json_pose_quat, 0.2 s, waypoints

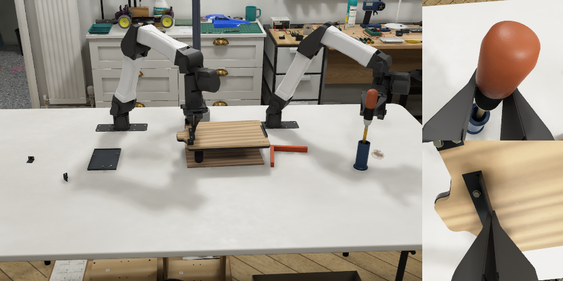R 305 -20 102, 21 1 -98, -5 100 1, 1. L 418 539 207, 78 -44 -45, -49 -87 2, 29. Camera 1876 -40 835, -90 5 -44, 5 100 0
{"right": {"position": [0.305, -0.020, 0.102], "rotation": [0.105, -0.023, 0.994, 0.005], "gripper": 0.001}, "left": {"position": [0.418, 0.539, 0.207], "rotation": [0.140, 0.825, -0.209, 0.506], "gripper": 0.029}}

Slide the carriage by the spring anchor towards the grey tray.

{"right": {"position": [0.309, -0.034, 0.102], "rotation": [0.105, -0.021, 0.994, 0.005], "gripper": 0.000}, "left": {"position": [0.420, 0.541, 0.184], "rotation": [0.148, 0.823, -0.217, 0.503], "gripper": 0.019}}
